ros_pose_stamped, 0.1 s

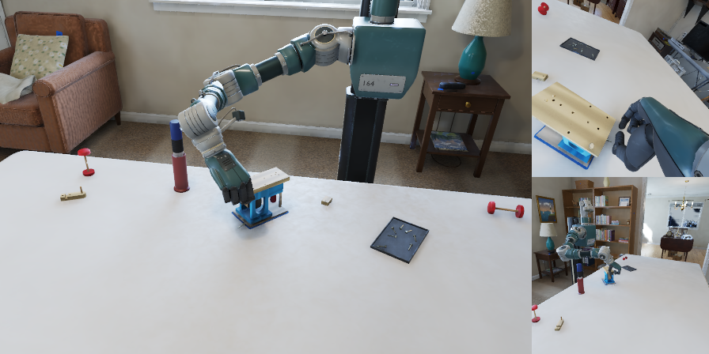R 553 -333 81, -17 8 -98, 66 75 -5, 0, tips 17 37 106, 18 58 108, 6 43 74, -10 40 66, -21 39 60. Base. Camera 1398 -150 662, -85 -12 -51, -15 99 1
pose: {position: {x: 0.5534, y: -0.3330, z: 0.0811}, orientation: {x: -0.355, y: -0.930, z: -0.006, w: 0.092}}
gripper: {position: 0.0000}
thumb: {thumb_x: 0.0173, thumb_y: 0.0368, thumb_z: 0.1062}
index: {index_x: 0.0183, index_y: 0.0575, index_z: 0.1082}
middle: {middle_x: 0.0060, middle_y: 0.0434, middle_z: 0.0742}
ring: {ring_x: -0.0096, ring_y: 0.0402, ring_z: 0.0661}
little: {little_x: -0.0212, little_y: 0.0394, little_z: 0.0599}
base: {forward: 0.0000, left: 0.0000, turn_left: 0.000}

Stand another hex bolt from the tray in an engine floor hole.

pose: {position: {x: 0.5538, y: -0.3332, z: 0.0599}, orientation: {x: -0.355, y: -0.931, z: -0.006, w: 0.090}}
thumb: {thumb_x: 0.0170, thumb_y: 0.0369, thumb_z: 0.1061}
index: {index_x: 0.0181, index_y: 0.0574, index_z: 0.1081}
middle: {middle_x: 0.0059, middle_y: 0.0436, middle_z: 0.0737}
ring: {ring_x: -0.0096, ring_y: 0.0403, ring_z: 0.0662}
little: {little_x: -0.0211, little_y: 0.0394, little_z: 0.0600}
